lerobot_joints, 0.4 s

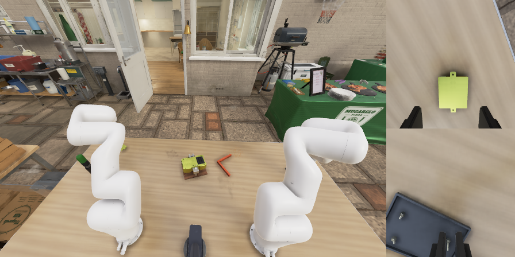R joints 3 26 -46 124 23 46 102, 397 -639 50, -11 4 -99, -34 94 8, 11. L joints -2 38 -34 93 24 56 19, 580 623 92, -1 0 -100, 89 -45 -1, 66. Camera -76 4 816, 75 4 -66, 5 -100 0
{"right_j1.pos": 3.1, "right_j2.pos": 26.0, "right_j3.pos": -46.1, "right_j4.pos": 123.9, "right_j5.pos": 23.0, "right_j6.pos": 46.1, "right_j7.pos": 102.1, "right_grip.pos": 13, "left_j1.pos": -2.3, "left_j2.pos": 38.4, "left_j3.pos": -33.8, "left_j4.pos": 93.1, "left_j5.pos": 24.3, "left_j6.pos": 56.4, "left_j7.pos": 18.8, "left_grip.pos": 74}

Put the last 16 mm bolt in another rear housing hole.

{"right_j1.pos": 2.6, "right_j2.pos": 27.4, "right_j3.pos": -45.2, "right_j4.pos": 124.0, "right_j5.pos": 24.2, "right_j6.pos": 44.6, "right_j7.pos": 102.0, "right_grip.pos": 13, "left_j1.pos": -2.3, "left_j2.pos": 38.3, "left_j3.pos": -33.8, "left_j4.pos": 93.1, "left_j5.pos": 24.3, "left_j6.pos": 56.4, "left_j7.pos": 18.8, "left_grip.pos": 74}
